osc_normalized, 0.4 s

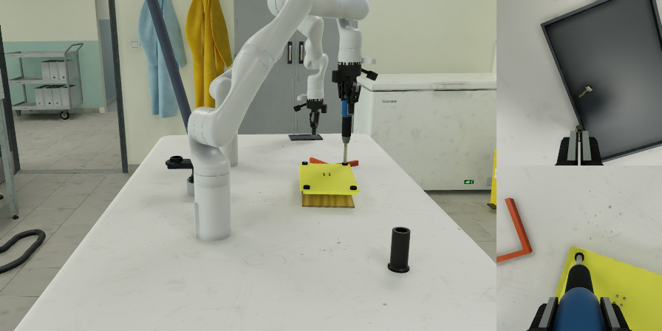R 478 116 1016, 0 1 -100, 24 -97 -1, 37. L 442 718 806, 0 -3 -100, 28 96 -3, 2. Camera 166 -1569 1303, -1 96 -28, 100 1 -1

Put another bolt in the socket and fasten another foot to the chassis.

[0.000, 0.000, 0.000, 0.000, 0.000, 0.000, 1.00, -0.129, -0.350, 0.058, -0.128, -0.042, -0.730, 1.00]
